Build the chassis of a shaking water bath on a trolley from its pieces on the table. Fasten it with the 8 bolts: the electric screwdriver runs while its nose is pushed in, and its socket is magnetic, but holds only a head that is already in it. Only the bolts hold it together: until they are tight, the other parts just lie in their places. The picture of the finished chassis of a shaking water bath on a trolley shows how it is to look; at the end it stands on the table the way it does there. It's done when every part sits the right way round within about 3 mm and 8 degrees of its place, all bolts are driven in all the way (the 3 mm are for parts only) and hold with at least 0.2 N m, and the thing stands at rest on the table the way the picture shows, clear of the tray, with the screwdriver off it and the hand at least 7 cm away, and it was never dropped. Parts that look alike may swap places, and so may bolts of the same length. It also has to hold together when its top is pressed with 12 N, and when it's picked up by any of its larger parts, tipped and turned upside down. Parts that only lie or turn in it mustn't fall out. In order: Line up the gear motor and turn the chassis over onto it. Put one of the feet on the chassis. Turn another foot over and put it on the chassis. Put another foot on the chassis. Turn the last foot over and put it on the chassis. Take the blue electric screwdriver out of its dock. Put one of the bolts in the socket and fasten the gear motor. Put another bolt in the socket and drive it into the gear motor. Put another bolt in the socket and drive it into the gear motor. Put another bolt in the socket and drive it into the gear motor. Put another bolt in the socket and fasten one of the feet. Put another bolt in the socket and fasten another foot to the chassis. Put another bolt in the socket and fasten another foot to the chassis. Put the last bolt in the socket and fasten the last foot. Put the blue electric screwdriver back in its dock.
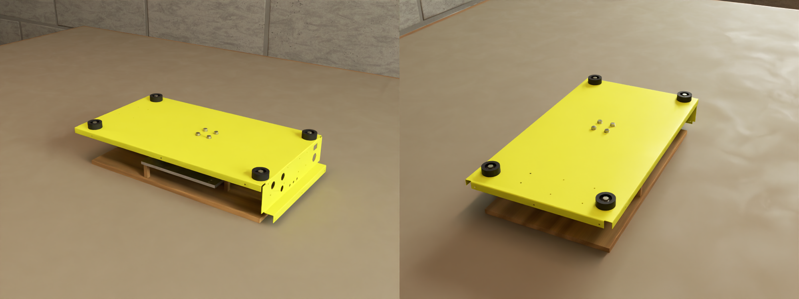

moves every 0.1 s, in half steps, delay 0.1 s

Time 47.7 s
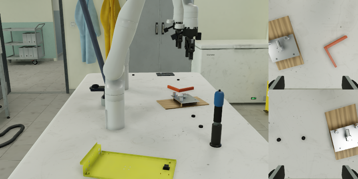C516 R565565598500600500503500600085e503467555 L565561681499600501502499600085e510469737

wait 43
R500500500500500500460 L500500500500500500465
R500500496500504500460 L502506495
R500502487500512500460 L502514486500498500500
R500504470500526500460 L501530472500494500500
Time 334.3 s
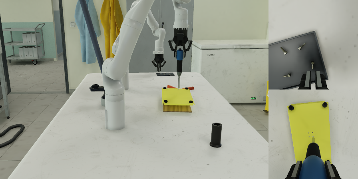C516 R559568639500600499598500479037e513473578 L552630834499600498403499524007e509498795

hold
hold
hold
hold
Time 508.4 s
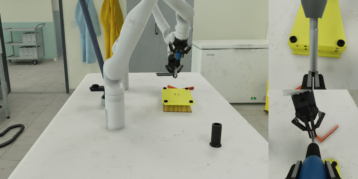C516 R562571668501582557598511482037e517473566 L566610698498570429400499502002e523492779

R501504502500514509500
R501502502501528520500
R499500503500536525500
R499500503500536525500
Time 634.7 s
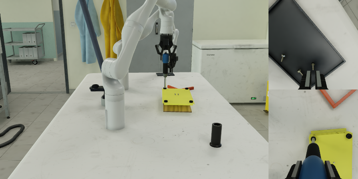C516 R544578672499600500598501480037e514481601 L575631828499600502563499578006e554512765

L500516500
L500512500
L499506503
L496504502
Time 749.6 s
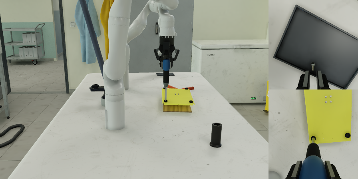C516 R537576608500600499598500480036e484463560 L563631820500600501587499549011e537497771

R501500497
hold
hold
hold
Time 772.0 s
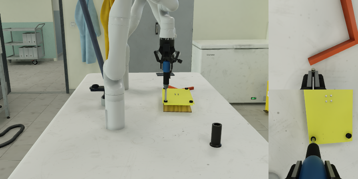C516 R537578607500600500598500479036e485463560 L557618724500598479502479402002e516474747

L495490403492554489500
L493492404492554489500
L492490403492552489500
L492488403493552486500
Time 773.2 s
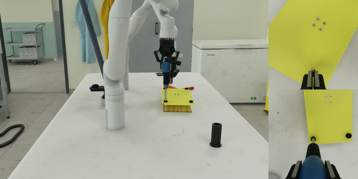C516 R537578607500600499598500479036e485463560 L553612661497594466407485467002e531479732

L493506404493550481500
L490512413493546481500
L492520432493536486500
L493528456495524491500
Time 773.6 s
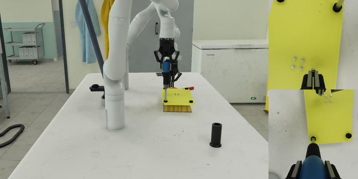C516 R537578607500600499598500480036e485463560 L551614641495592462400496502002e538484722

L499530480
L500528496499502498500
L500520504
L499512503
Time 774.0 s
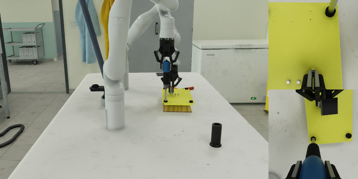C516 R537578607500600500598500479036e485463560 L551620637495592461401499510002e542487718

L500512504
L500518504
L500524504
L501528506501500502500
L503530505
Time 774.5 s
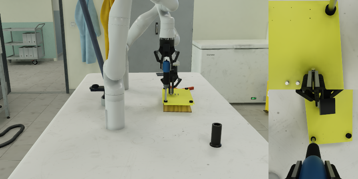C516 R537578607500600500598500479036e485463560 L551620637496592461401500510002e542487717

L503532505
hold
hold
hold
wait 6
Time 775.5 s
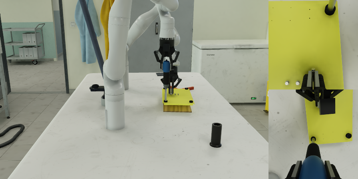C516 R537578607500600500598500479036e485463560 L551620637495592461401500511002e542487718

hold
hold
hold
hold
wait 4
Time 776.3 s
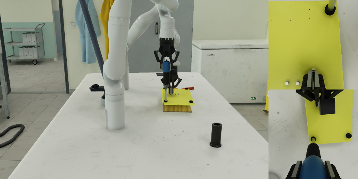C516 R537578607500600500598500479036e485463560 L551620637495592461401500511002e542487718

hold
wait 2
R499508498
R499506498
R499502498
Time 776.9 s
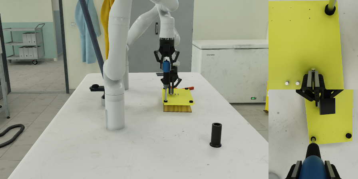C516 R537578607500600500598500479036e485463560 L551620637495592461401500511002e542487718

R501494497
R501488497
R501486497 L501526506
R501478502 L502518508
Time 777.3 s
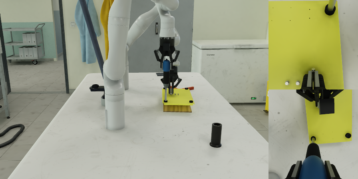C516 R537576607500600500598500480036e483463560 L551620637495592461401500511002e542487718

R503472505 L503506514500498500500
R503474510501500502500 L505492527498498501500
R509476522506500499500 L509480547496498500500
R516478535511500499500 L514472556489498501500
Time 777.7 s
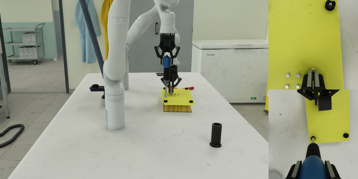C516 R538571609500600502598500479036e483463560 L552618642496591459401500510002e541486725

R523482549516500501500 L517480577485496501500
R530486557519500501500 L519488587483496502500
R531488563521500501500 L519490592481496503500
R529488568522500500500 L519490592481496503500
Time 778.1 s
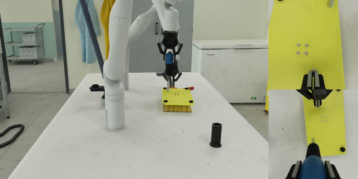C516 R544568621500599515598503480036e488464560 L556615660497586449400501507002e540490753

R529486568524500499500 L520490594481496503500
R533484567524500499500 L519488596481496503500
R534482566522500500500 L521488600480496501500e439590663
R533484567522500500500 L522488599480496501500
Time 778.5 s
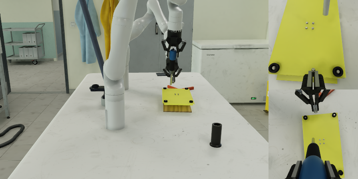C516 R550565636500595531598506481036e495465561 L560612680498578437400501504002e530505788

R531484567522500500500 L520490586481498503500
R530484566522502500500 L518492569484498504500
R531484563521502498500 L513494547490498503500
R530488557520500499500 L510496528495500503500
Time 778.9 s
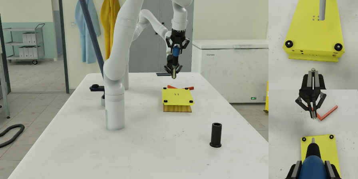C516 R557562650501589545598509481036e502467563 L564610696498570429400500502002e518520807

R524488551520500499500 L505498513498500501500
R519490544516500501500
R511496530511500499500
R507500517506500499500
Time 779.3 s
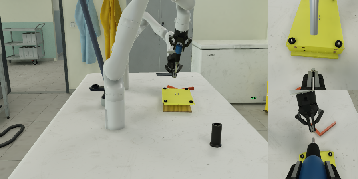C516 R562561660501584555598510482036e508469563 L565610697498570428400500502002e517522808

R500500509
R501500502 L501500502
hold
hold
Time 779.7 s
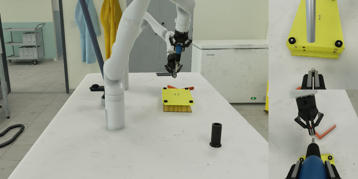C516 R562561661501583556598510482036e509469563 L565610697498570428400500502002e517522808

R500498500
hold
hold
hold
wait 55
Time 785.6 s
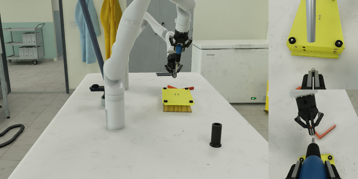C516 R562561661501583556598510482036e509469563 L565610697498570428400500502002e517522808

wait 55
R498506505
R498516514
R498528522
R497530524
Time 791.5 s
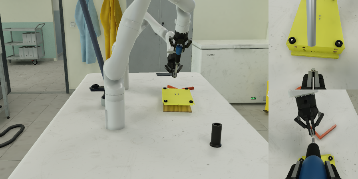C516 R562564663501583556598510482036e511470565 L565610697498570428400500502002e517522808

R498528522
R498520517502500499500
R499514512 L500498500
R499508507
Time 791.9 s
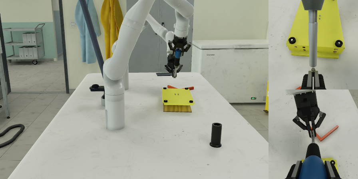C516 R561570667501583556598510483036e514472568 L565610697498570428400500502002e517522808

R499502503
hold
hold
R499502503
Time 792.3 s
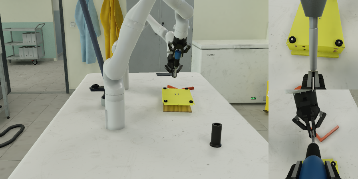C516 R561571668501583556598510482036e515472568 L565610698498570429400500502002e517522808

hold
hold
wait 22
R501502502503500501500
R503500501
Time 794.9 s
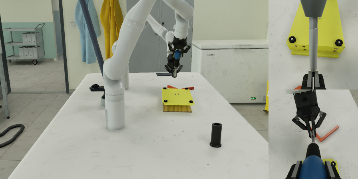C516 R561571668501583556598510483036e515472568 L565610698498570429400500502002e517522808

R501500502
R499500503501502502500
R500502500501516511500
R500500500502530521500
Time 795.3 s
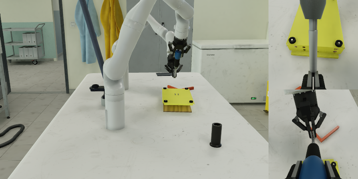C516 R562571668501582557597512481036e515472568 L565610698498570429400500502002e517522808

R500500500501536524500
R500498500501534524500
R499500498501536524500
R500500500501536524500
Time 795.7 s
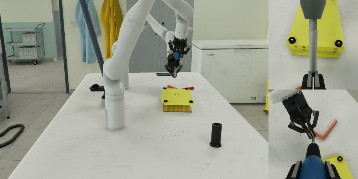C516 R562571668501582557585529457036e513472569 L565609697498570429400500502002e517522808

R498500501500536525500
R501500502500534525500
R500500500501534524500
R500500500501536524500
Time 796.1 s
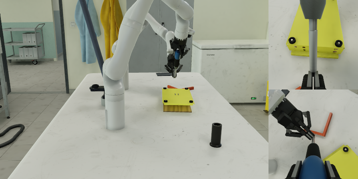C516 R562571668501582557564544436036e512471571 L565610697498570429400500502002e517522808

R498498501501536524500
R501498502501534524500
R501498502501534524500
R500500500500530522500
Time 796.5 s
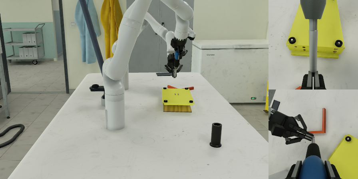C516 R562571668501582557535553423036e510471573 L565609697498570429400500502002e517522808

R500498500502512508500
R501500502501494497500
R499500503500488491500
R499502503501488493500
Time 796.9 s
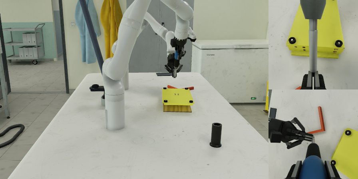C516 R563571668501582557528554421036e510471573 L565609697498570429400500502002e517522808

hold
R501502502502496499500
hold
hold
